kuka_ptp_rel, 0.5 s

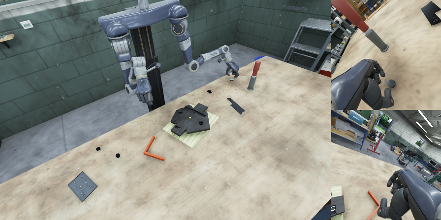R joints 20 9 -27 134 -17 -91 28, 443 -227 279, 32 0 -95, 85 -43 29, 19, tips 17 23 106, 17 71 108, 6 44 74, -10 40 66, -22 39 60. L joints 48 19 36 78 23 -79 -68, 287 578 33, -1 0 -100, -95 -30 1, 19, tips 16 -23 107, 17 -71 108, 6 -43 75, -10 -40 66, -22 -39 59. Torso joints 632. Base. Camera 1070 -433 829, -67 30 -68, 50 86 -12

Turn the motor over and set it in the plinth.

R: GRIP(19.1)
L: PTP_REL {A1 0.24, A2 -0.23, A3 0.32, A4 -4.20, A5 1.11, A6 4.10, A7 -1.96}
L: GRIP(18.9)
